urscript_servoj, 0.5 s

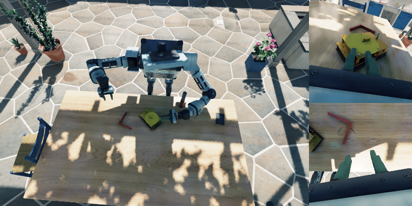R joints 126 76 -72 115 -83 105 -154, 439 -403 1037, 13 1 -99, 24 -97 3, 47. L joints 68 43 -58 102 120 -38 111, 489 47 846, 11 -96 -25, -99 -11 1, 24. Torso joints 375. Base. Camera 1118 22 2187, -50 -4 -86, -8 100 0
servoj([2.1979, 1.3295, -1.2601, 2.0036, -1.4546, 1.8401, -2.6963]) # right
rq_move(146) # right
servoj([1.1841, 0.7540, -1.0047, 1.7866, 2.0949, -0.6604, 1.9295]) # left
rq_move(200) # left
set_torso([0.375])
set_base([0.000, 0.000, 0.0000])

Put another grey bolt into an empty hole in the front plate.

servoj([1.2043, 0.7889, -0.9925, 1.8271, 2.0986, -0.6663, 1.9703]) # left
rq_move(184) # left
